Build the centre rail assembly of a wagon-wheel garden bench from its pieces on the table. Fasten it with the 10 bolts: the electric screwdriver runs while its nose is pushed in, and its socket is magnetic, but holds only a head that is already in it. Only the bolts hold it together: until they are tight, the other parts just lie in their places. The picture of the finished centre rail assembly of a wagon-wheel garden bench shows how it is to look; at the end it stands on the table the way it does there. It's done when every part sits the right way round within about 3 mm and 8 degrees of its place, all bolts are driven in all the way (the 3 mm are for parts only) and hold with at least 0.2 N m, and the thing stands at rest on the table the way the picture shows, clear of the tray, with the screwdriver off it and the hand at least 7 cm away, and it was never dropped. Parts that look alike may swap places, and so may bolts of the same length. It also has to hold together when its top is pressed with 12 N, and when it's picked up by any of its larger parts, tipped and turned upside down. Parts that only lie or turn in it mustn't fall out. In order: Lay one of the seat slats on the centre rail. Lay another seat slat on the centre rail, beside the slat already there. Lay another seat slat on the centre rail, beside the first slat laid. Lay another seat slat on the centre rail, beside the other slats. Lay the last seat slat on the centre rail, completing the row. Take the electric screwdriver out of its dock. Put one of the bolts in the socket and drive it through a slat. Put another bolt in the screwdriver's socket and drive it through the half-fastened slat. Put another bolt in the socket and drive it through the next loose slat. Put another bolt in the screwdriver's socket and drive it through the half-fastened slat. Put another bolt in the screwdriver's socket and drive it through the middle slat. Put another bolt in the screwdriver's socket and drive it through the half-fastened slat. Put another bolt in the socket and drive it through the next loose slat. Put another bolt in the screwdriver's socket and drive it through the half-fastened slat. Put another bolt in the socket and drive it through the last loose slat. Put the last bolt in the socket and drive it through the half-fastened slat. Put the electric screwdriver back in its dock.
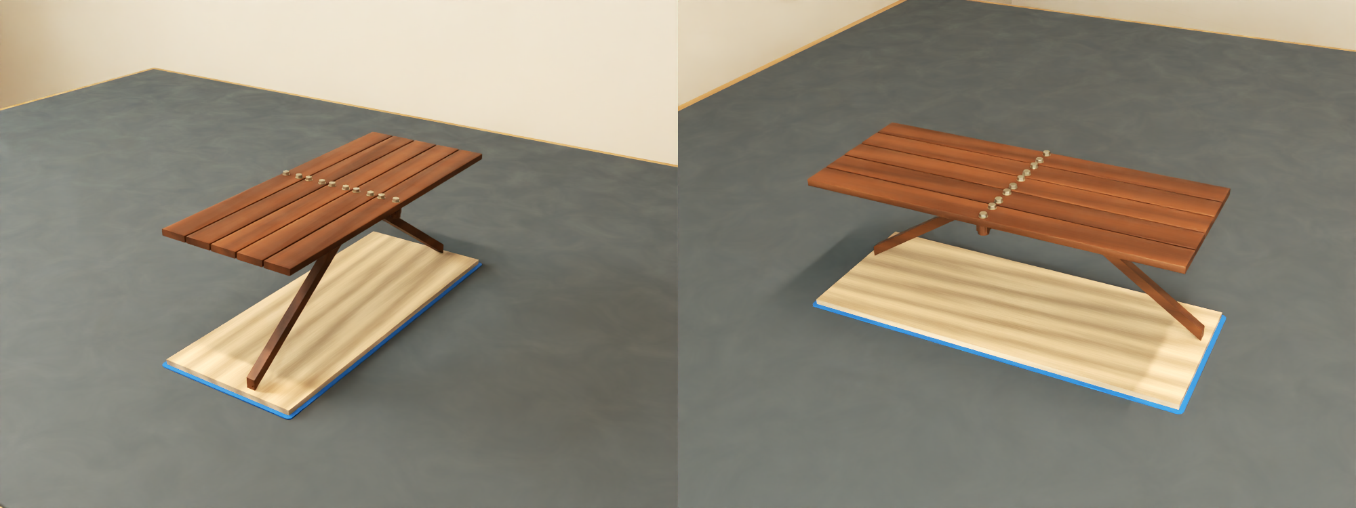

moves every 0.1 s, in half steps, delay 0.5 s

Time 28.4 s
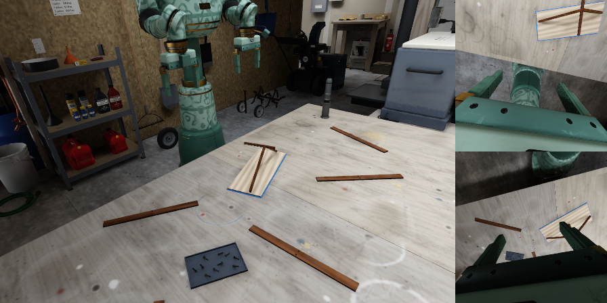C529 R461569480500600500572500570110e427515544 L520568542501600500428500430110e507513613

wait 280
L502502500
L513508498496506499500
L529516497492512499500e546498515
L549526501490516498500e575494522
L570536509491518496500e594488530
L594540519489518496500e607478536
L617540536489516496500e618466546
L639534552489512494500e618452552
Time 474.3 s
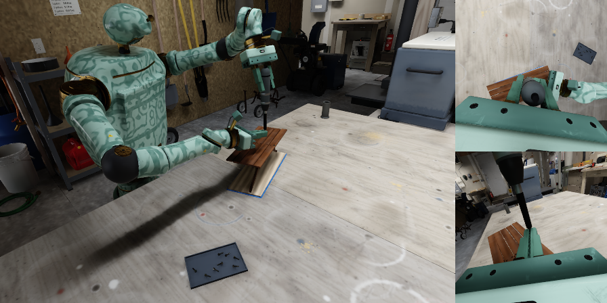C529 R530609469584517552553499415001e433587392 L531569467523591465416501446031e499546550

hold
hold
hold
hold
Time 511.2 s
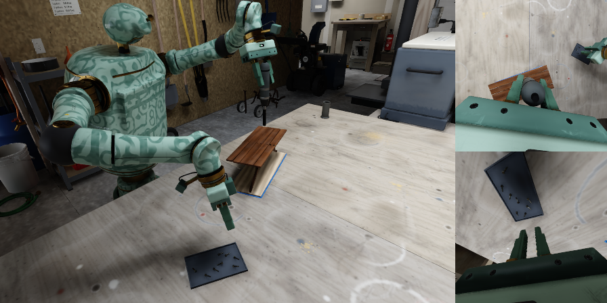C529 R496634381523596482490520597017e414563377 L531564467522591465416500446031e498543549

R490516478511526508500
R496506491504512503500
R496500497500504500500
R498498500
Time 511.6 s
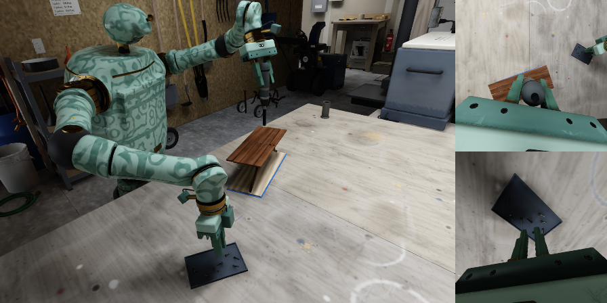C529 R490643369505600493534504594014e416566378 L531564467523591465416500446031e498543549

hold
hold
hold
hold
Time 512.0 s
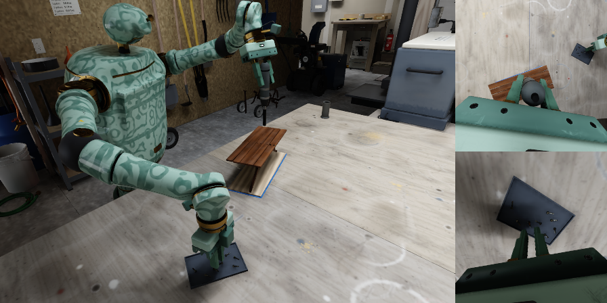C529 R488646365500600500550500587014e420569379 L531564467522591465416500446031e498543549

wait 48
R498498500500500500496
R498508498
R499520496
R501524496
R499522496
R496520497
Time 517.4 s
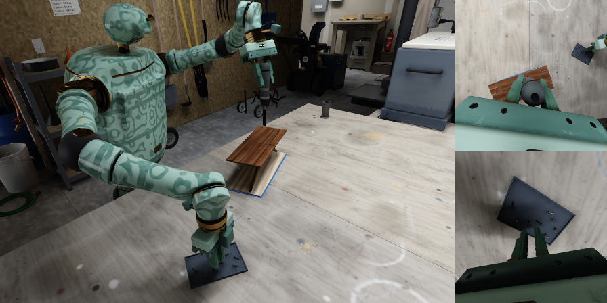C529 R488646365500600500550500587014e420569379 L531564467522591465416500446031e498543549

R498518500
R500512500
hold
R498504500
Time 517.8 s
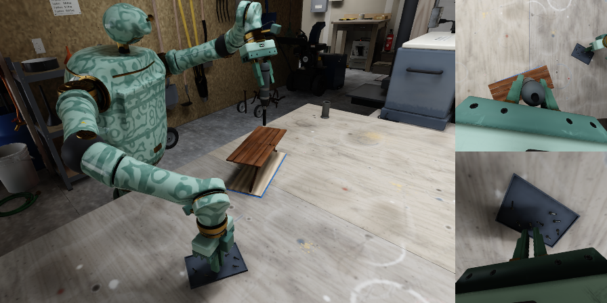C529 R488650364500600500550500587010e421571380 L531564467522591465416500446031e498543549

hold
hold
hold
hold
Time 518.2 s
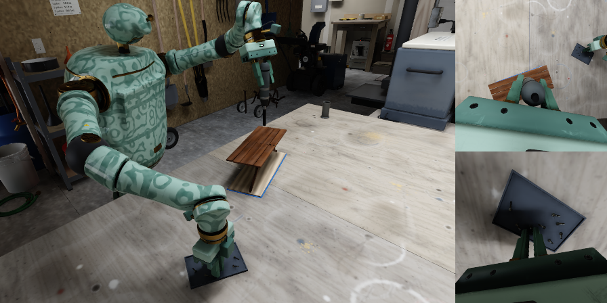C529 R488653364500600500550500587010e422573381 L531564467522591465416500446031e498543549

hold
hold
R498506500
R500508500
R500510502
R500496500
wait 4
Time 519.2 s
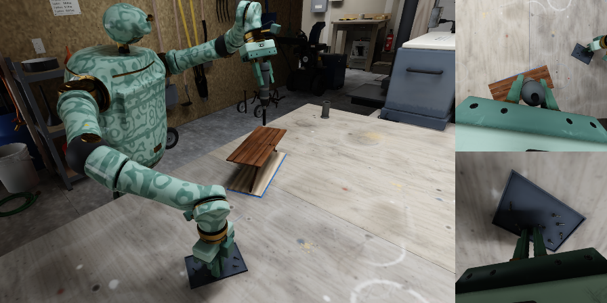C529 R488654364500600500550500587010e422574381 L531564468522591465416500446031e498543549

hold
hold
hold
hold
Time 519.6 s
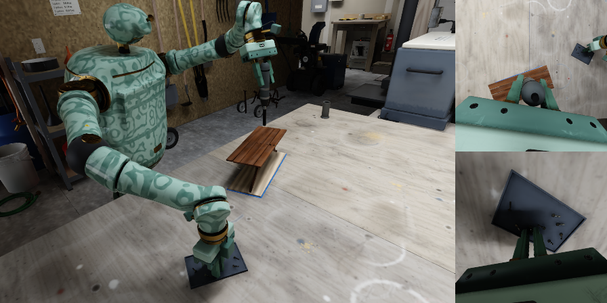C529 R488654364500600500550500587010e422574381 L531564467522591465416500446031e498543549

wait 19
R496496501
R495498503
hold
hold
R498500502500500500490
hold
hold
hold
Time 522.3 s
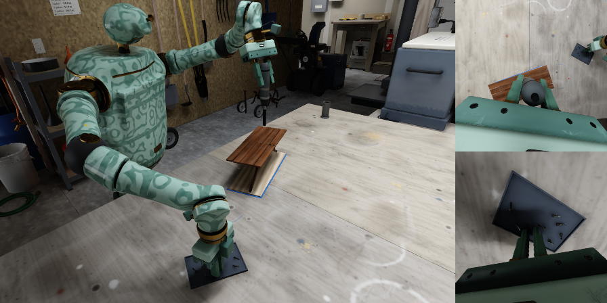C529 R488653364500600500550500587010e421573381 L531564467522591465416500446031e498543549

hold
hold
hold
hold
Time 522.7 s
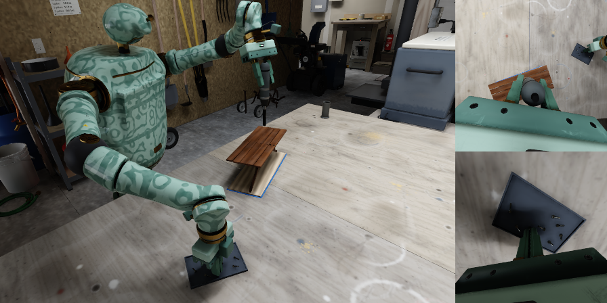C529 R487654364500600500550500587001e421573380 L531564467522591465416500446031e498543549

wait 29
R498492500
R500478500
R501464506498494500500
R503456519494480497500
R509456530491466494500
R511464541487450492500
R516472548486440489500
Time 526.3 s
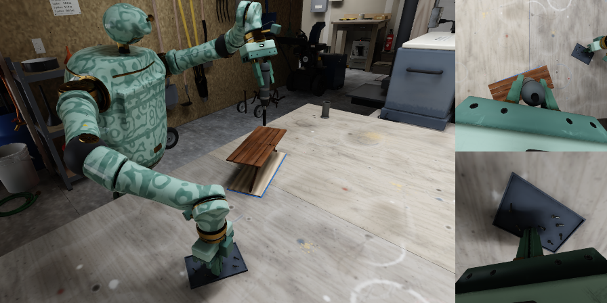C529 R487653364500600500550500587001e421573380 L531564467522591465416500446031e498543549

R517478552484436489500
R518480554482436489500
R518480556480436488500
R518480556480436488500e492492497
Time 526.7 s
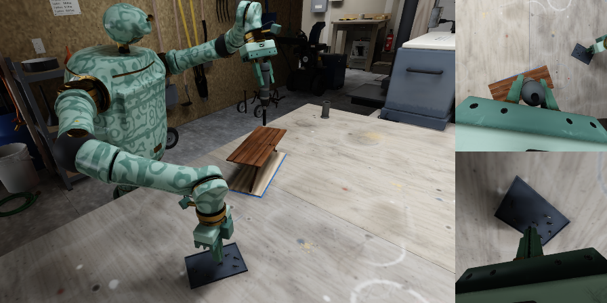C529 R489644369504600495533504594001e418569378 L531564467522591465416500446031e498543549

R518478554480436486500
R520478555480438486500
R520478557480438488500
R520480557478438488500
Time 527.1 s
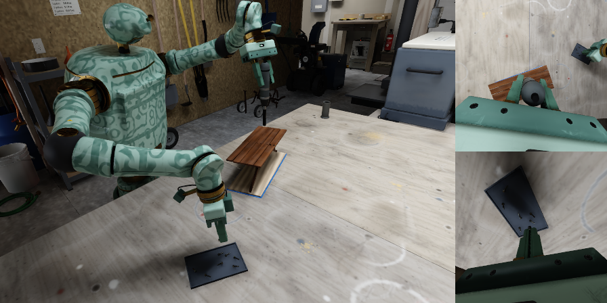C529 R493640380516598486487516598001e414568377 L531564467522591465416500446031e498543549

R520478555476438485500
R521478553475440483500
R521478553475440483500
R520478555473440483500e502498500
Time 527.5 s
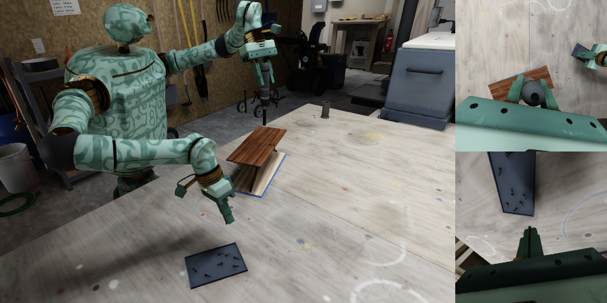C529 R497635391533593483447533578001e413567376 L531564467522591465416500446031e498543549

R520476555471442480500
R520476557471442478500
R520478559471444478500
R520476559469444478500
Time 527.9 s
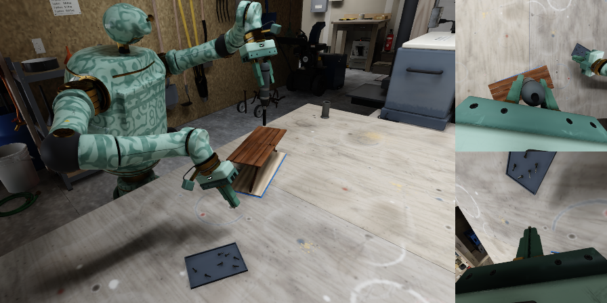C529 R502631403549586485424551540001e413568376 L531564467522591465416500446031e498543549

R520478557468446476500
R518478556466446473500
R515478560464448473500
R513476559465450471500
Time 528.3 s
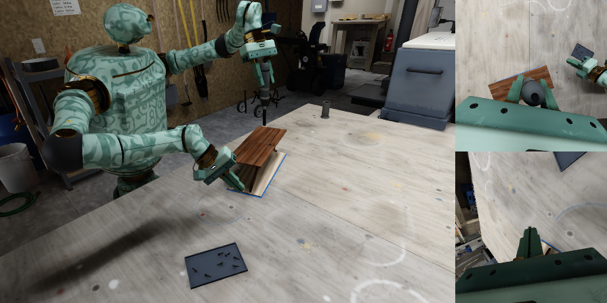C529 R506626415565575493424565493001e413568376 L531564467522591465416500446031e498543549

R515474562465450469500
R515472560465452467500e515502507
R515474560464454465500
R515476560464456463500
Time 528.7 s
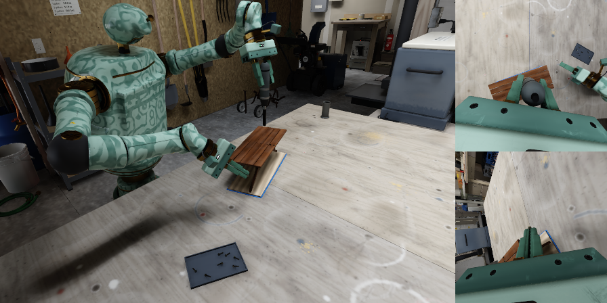C529 R511622427578562505448569449001e415570377 L531564467522591465416500446031e498543549

R515476562464458463500
R513476561464460461500
R515478560463460459500
R518480558465464459500
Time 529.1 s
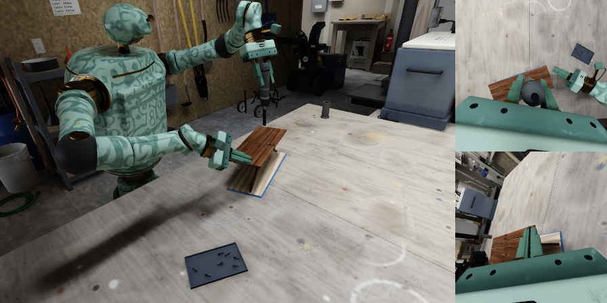C529 R514617439586547520487558420001e418571379 L531564467522591465416500446031e498543549

R526480556470468462500
R531482552477476469500
R536488547485484481500
R535492541492490488500
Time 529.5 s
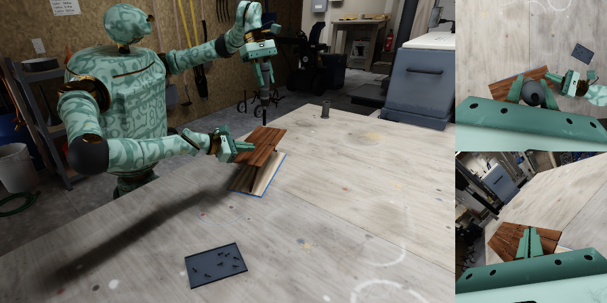C529 R518612452588530537527532409001e422573381 L531564467522591465416500446031e498543549

R531496530
R523498518
R510498510
R502498502
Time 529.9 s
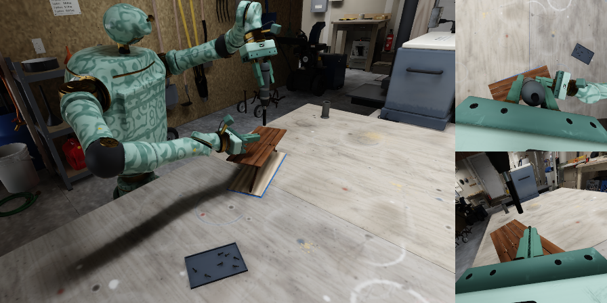C529 R524609464585518550550504414001e428578386 L531564467522591465416500446031e498543549

hold
hold
hold
R500498500498500500500
